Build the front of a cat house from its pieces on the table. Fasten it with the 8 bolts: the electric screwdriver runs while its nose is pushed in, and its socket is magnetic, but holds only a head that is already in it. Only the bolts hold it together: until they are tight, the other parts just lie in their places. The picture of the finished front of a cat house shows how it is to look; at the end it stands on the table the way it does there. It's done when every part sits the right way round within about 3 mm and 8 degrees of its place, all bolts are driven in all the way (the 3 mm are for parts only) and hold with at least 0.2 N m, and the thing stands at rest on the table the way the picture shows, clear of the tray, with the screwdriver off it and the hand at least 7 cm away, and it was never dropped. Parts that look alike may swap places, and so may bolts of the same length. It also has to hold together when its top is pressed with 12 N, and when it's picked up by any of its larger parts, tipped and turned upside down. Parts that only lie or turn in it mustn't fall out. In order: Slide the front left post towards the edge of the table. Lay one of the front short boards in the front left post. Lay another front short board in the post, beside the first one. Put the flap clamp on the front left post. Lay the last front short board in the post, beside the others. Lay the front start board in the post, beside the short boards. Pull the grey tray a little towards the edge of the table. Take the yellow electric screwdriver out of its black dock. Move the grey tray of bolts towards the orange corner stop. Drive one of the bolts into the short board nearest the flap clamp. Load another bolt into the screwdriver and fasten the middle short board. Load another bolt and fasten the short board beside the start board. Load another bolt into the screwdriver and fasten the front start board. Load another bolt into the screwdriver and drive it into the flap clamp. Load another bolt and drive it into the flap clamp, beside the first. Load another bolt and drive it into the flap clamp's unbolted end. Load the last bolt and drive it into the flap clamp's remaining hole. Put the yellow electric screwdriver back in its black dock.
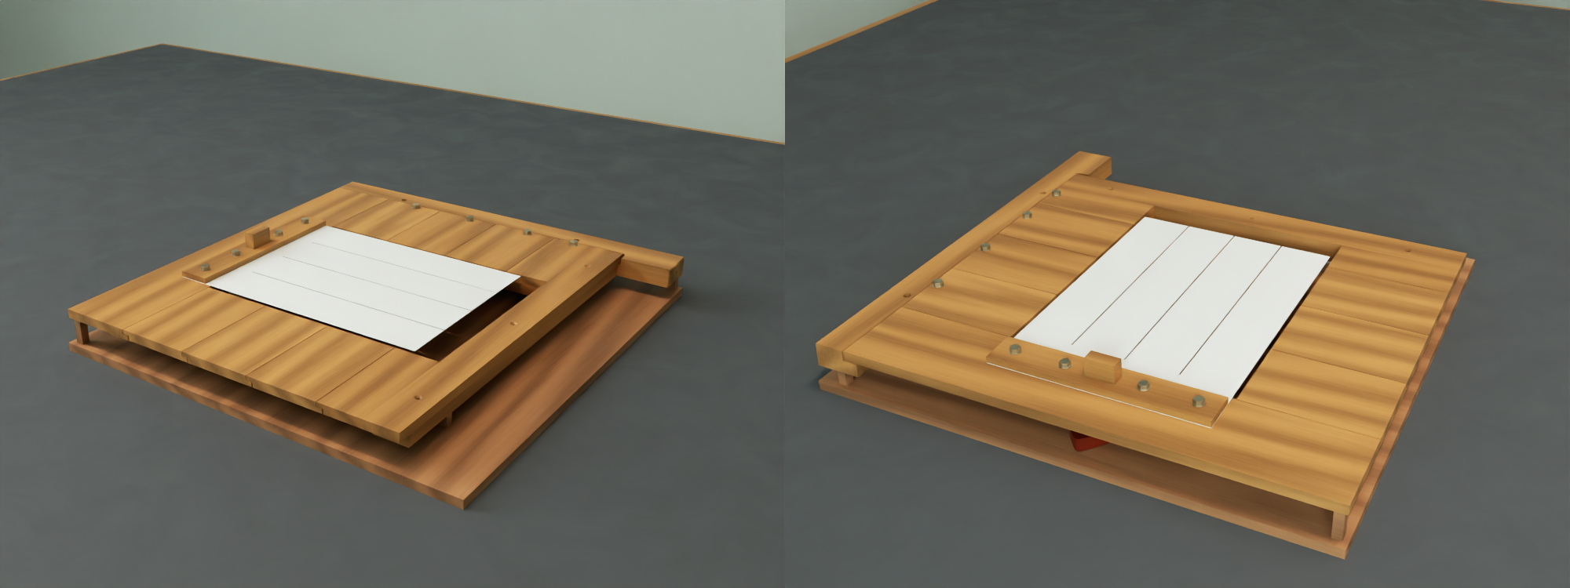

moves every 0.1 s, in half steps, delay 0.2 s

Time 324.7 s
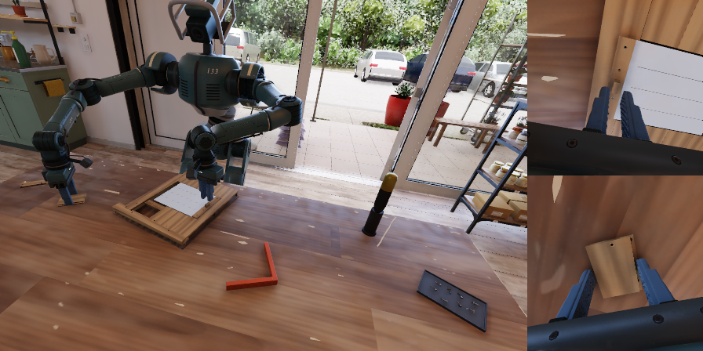C531 R341639422501600500539500408059e330565494 L463623413504600503411502545015e525555448

R500502500
R503506499
hold
hold
R500502500502500501488
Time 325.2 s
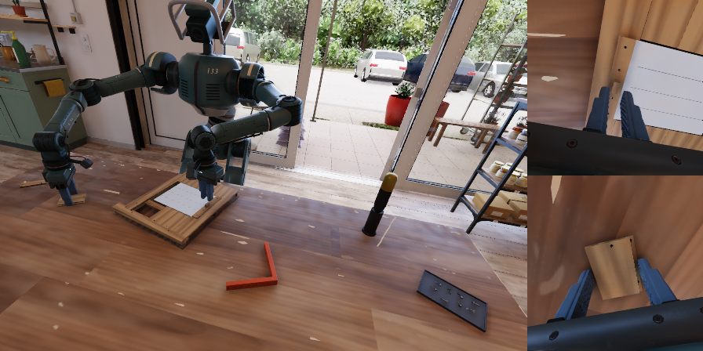C531 R341640421501600500539500408057e330565494 L463623413504600503411502545015e525555448

hold
hold
hold
hold
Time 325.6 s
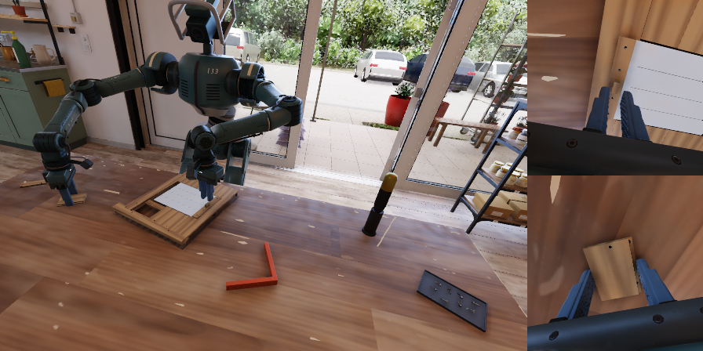C531 R341640421500600501539501408054e330565494 L463623413504600503411502545015e525555448

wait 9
R500500500500500500514
R500500500500500500504
hold
hold
R500498500
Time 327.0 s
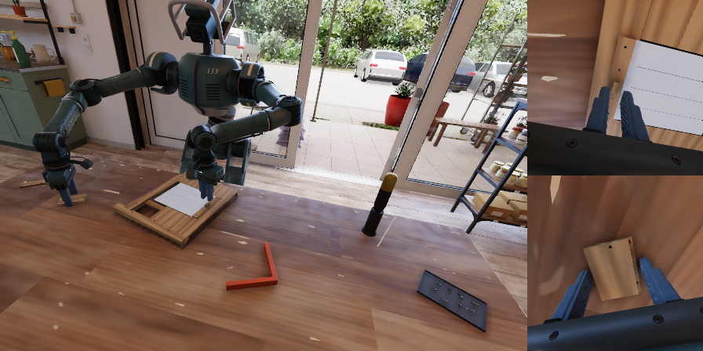C531 R341640421500600501538501408062e330565494 L463623413504600503411502545015e525555448

hold
hold
R500500500500500500488
hold
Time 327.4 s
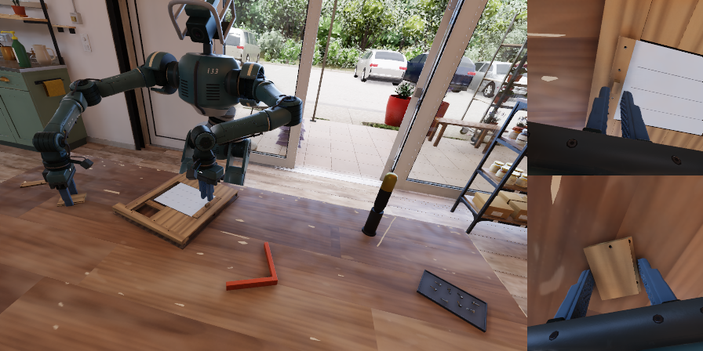C531 R341640421500600501539501408058e330565494 L463623413504600503411502545015e525555448

hold
hold
hold
hold
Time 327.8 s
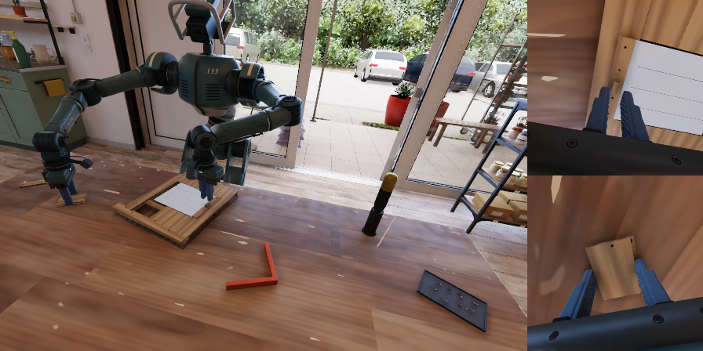C531 R341640421500600501538500408049e330565494 L463623413504600503411502545015e525555448

R500502500500500500494
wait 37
R500498500
R500482500
R498462499
R501440498500502500500 L500500500
R509428500501510498500
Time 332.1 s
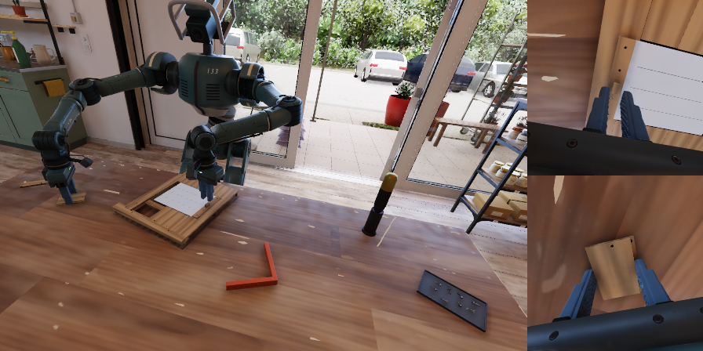C531 R341639421500600501539501408049e330565494 L463623413504600503411502545015e525555448

R536434495501532498500
R562450489501558498500
R584472486504576497500
R591490485504586497500
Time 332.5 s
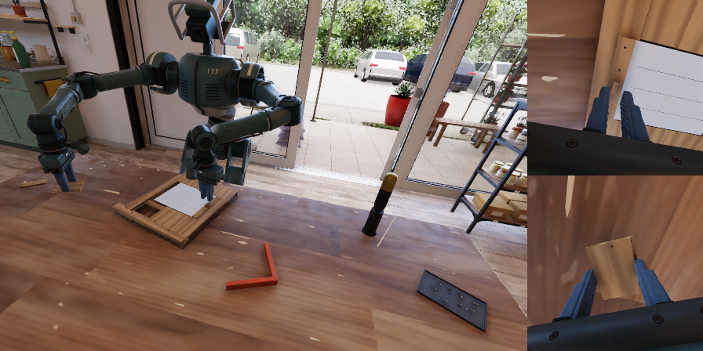C531 R346624421501600501523500403049e328559495 L463623413504600503411502545015e525555448

R594500484504590497500
R597502481504590497500
R597500481504590497500
R602500481504590497500
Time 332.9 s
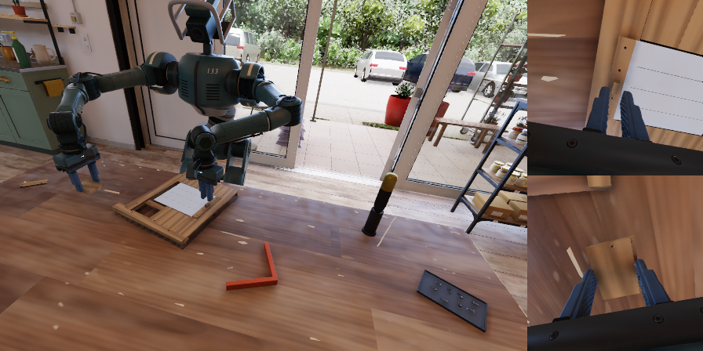C531 R364622417504600502463503407049e335558488 L463623413504600503411502545015e525555448

R602500480505590498500
R605500479505592498500
R602500480506592501500
R598500480506590501500
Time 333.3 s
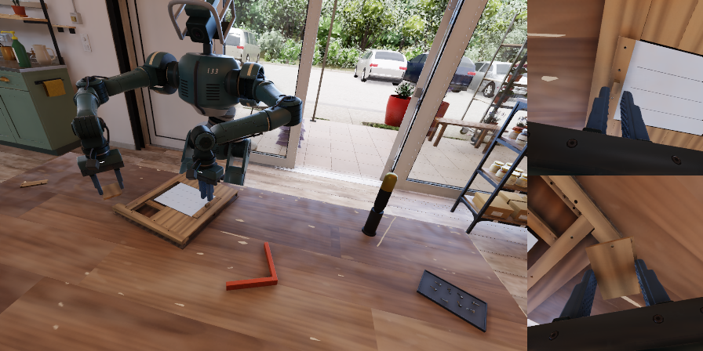C531 R385622414506600502414507449049e346560480 L463623413504600503411502545015e525555448

R598500480507588499500
R595502481507586499500
R580510485506574501500
R560522490504558500500
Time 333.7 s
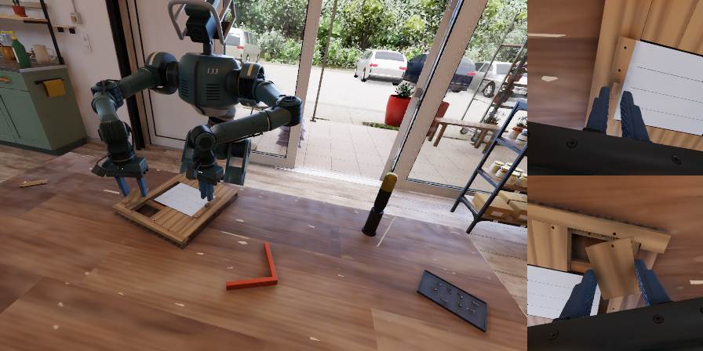C531 R405622410508600503401508512049e363560473 L463623413504600503411502545015e525555448

R529532494503532499500
R509534495
R499520497
hold
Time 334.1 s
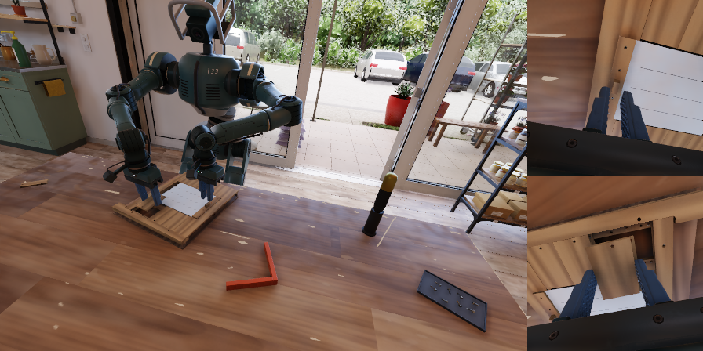C531 R416627409509600504411507546049e376563471 L463623413504600503411502545015e525555448

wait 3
R500500500
hold
R500500500500502500500
hold
hold
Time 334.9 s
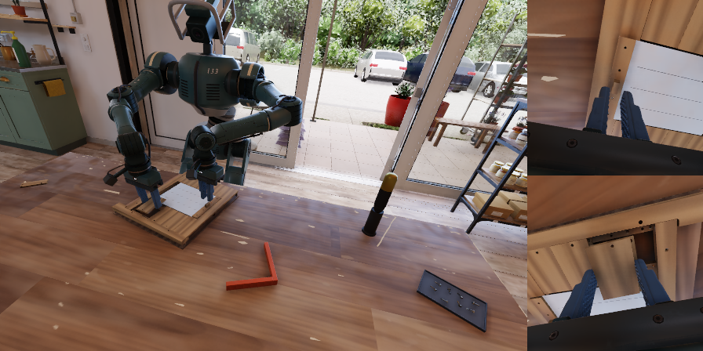C531 R416629408509600503411507545049e377564471 L463623413504600503411502545015e525555448

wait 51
R500504500
R499512497499498502500
R497516496
R498514495
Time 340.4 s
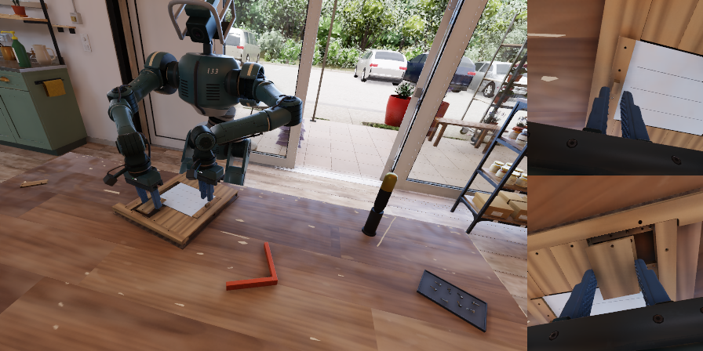C531 R416629408509600503411507546049e377564471 L463623413504600503411502545015e525555448

R498510495497500501500
R500506496
R499504497495500502500
R501506498495500502500
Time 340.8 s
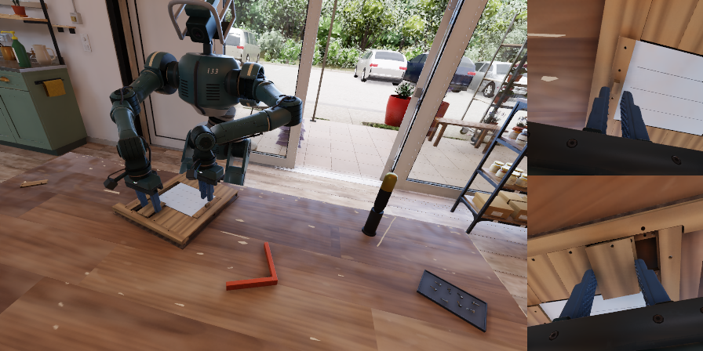C531 R415632407508600502411506545049e379565471 L463623413504600503411502545015e525555448

R500508500494500504500
R498508499494500504500
R498506499495502502500
hold
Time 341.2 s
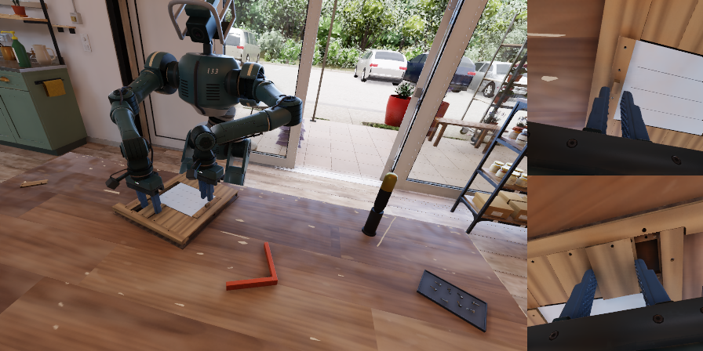C531 R416633407506600498411506545049e377566472 L463623413504600503411502545015e525555448

R500502500498500499515
R500502500500500500507
hold
hold
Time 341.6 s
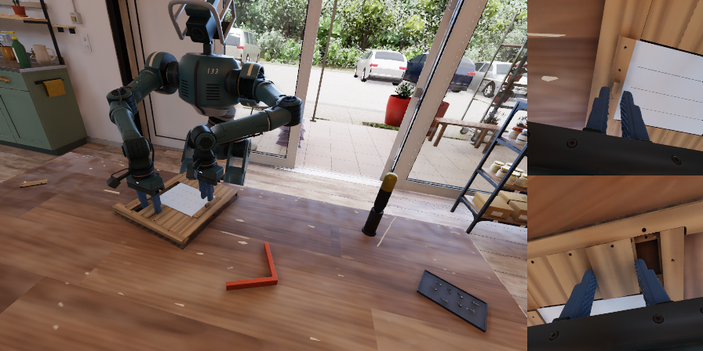C531 R416633407506600496411507545049e376566472 L463623413504600503411502545015e525555448

hold
hold
R500502500
hold
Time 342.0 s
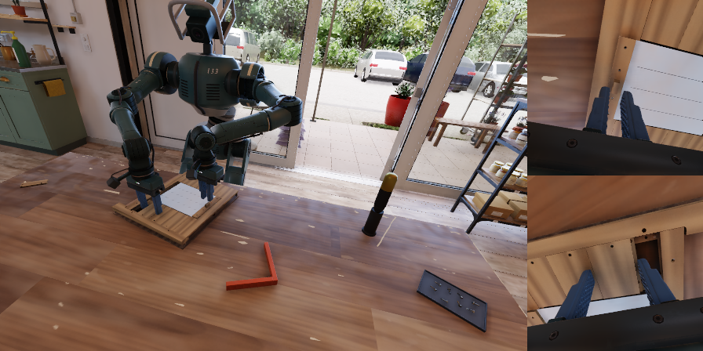C531 R415633407506600497411506545056e376566472 L463623413504600503411502545015e525555448

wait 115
R498492499
R498472499
R483456503498496499505
R452452513499488502500
R421464523499482502503
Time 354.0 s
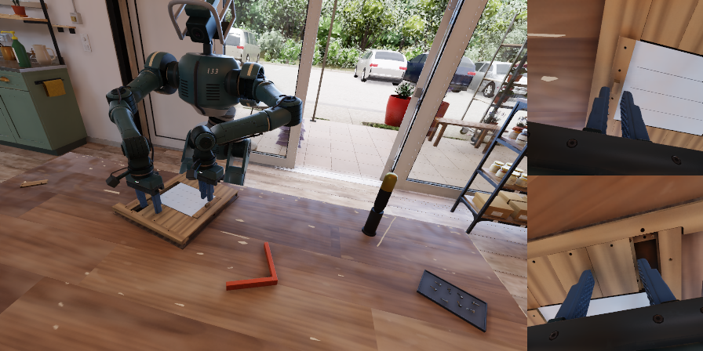C531 R415631407506600497411506545056e375565472 L463623413504600503411502545015e525555448

R405480528499480502500
R401494533501478503504e408486532
R396496533501476503500
R400498530502476501504
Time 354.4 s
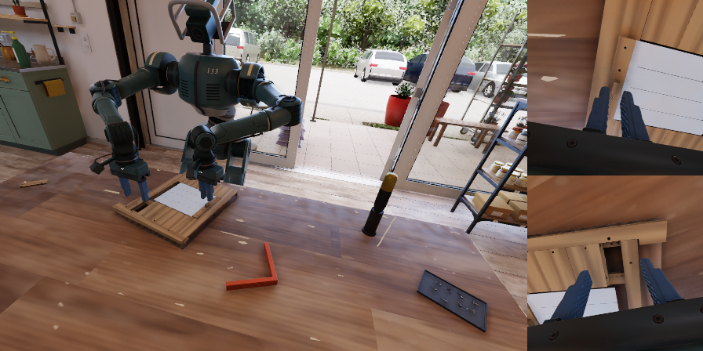C531 R404624410505600496407506537063e359561475 L463623413504600503411502545015e525555448

R401502527500478500500
R400504526499478502504
R396504529501478503500
R391502531501476503504
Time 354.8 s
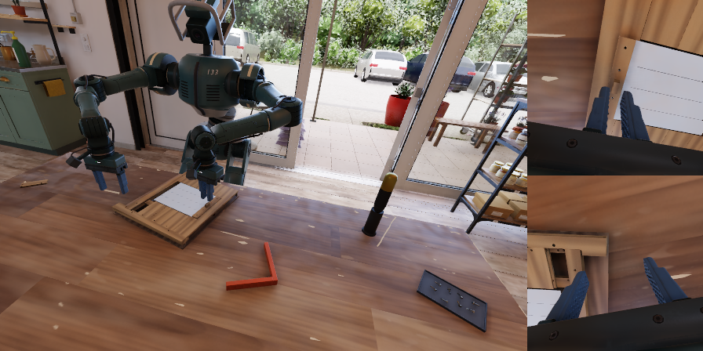C531 R380623417504600497402505519071e342559483 L463623413504600503410502545015e525555448

R393500531501476503500
R397502531501478503503
R397504531501478503500
R394504532499476502504
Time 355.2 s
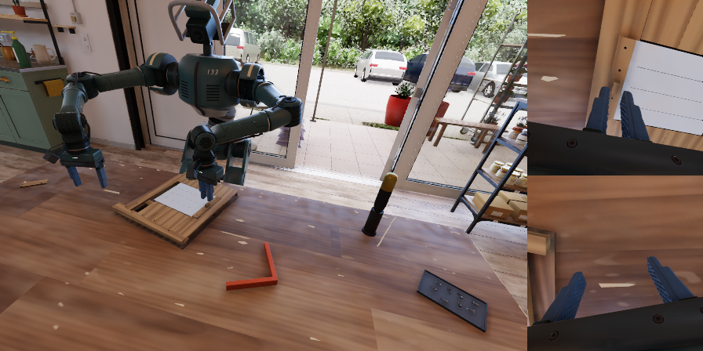C531 R360624422503600497400504504079e329558493 L463623413504600503410502545015e525555448

R393498534499476502500
R393496536501476503504
R398496534502478501500
R396498533502478501504
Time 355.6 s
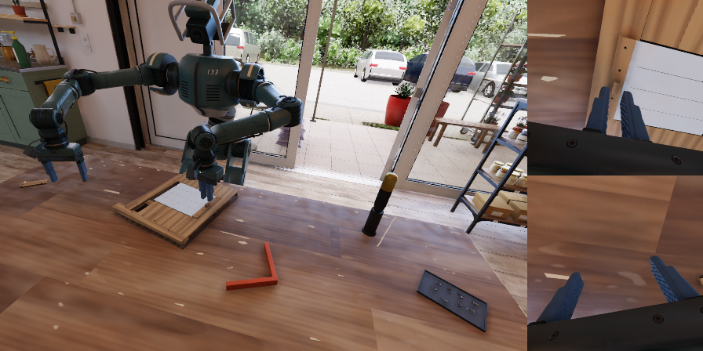C531 R339624429503600497401502487086e321558504 L463623413504600503410502545015e525555448

R393498531501476503500
R393498530501476503504e486490525
R394496528501478503500 Le500494500
R404494526499480502500e494496513
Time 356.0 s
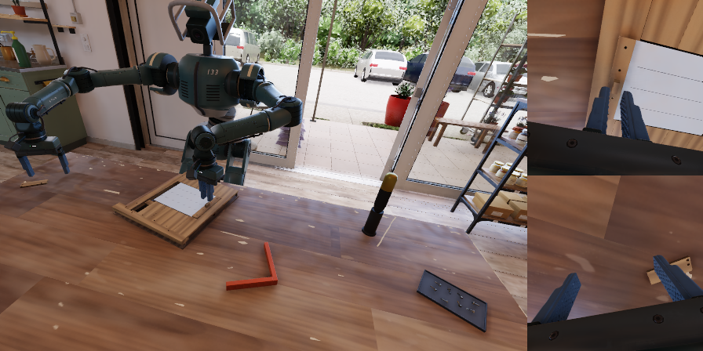C531 R314623436502600498405501469094e316557511 L463623413504600503410502545015e525555448

R426498521499482502500
R449506518501488503500 L501506503500500500500
R479500503
R496498500500500500505
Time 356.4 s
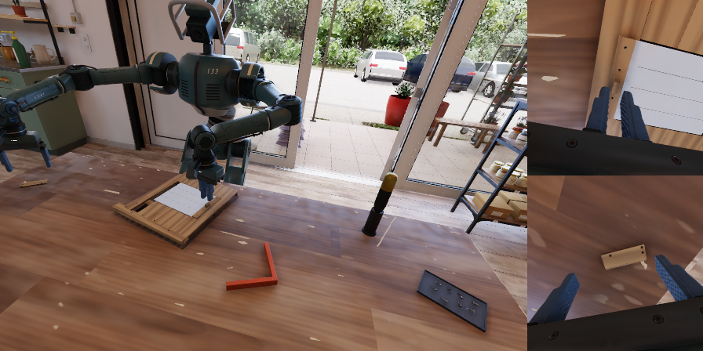C531 R294623442501600499411500455098e315556514 L463623413504600503410502545015e525554448

R501500498500500500500
hold
R500500500500500500497
hold
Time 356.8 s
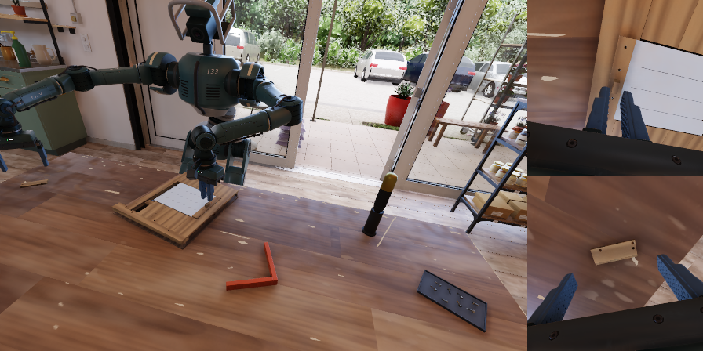C531 R291623442501600499412500453103e315556514 L463623414504600502410502545015e525554448

hold
hold
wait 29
R502510501500500500497
R501524503500500500507
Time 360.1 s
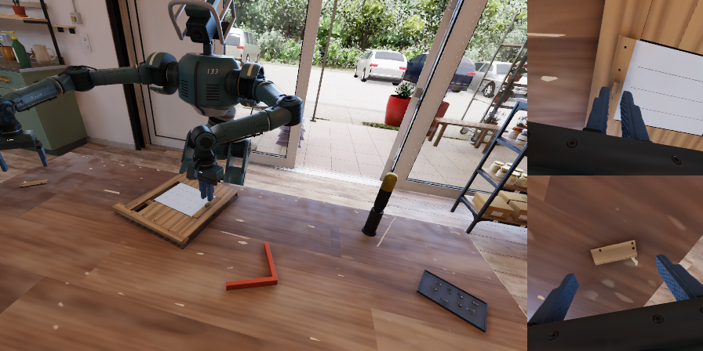C531 R291623442501600499412500453100e315556514 L463623413504600502410502545015e525554448

R501540503500500500504
R500552500
R500554500500500500490
R500550500500500500496
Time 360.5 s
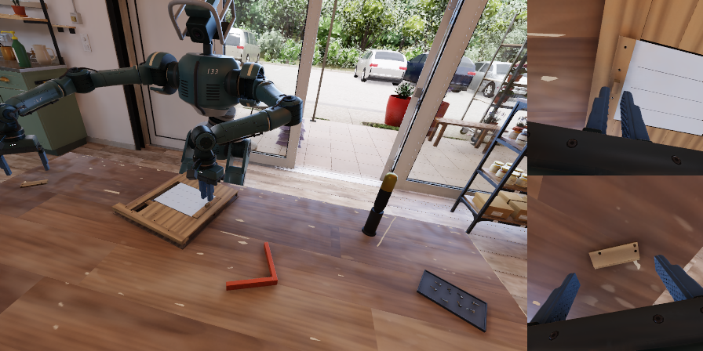C531 R291629443501600499412500453092e315558514 L463623413504600502410502545015e525554448

R500540500
R503528499
R500516500
R500512500
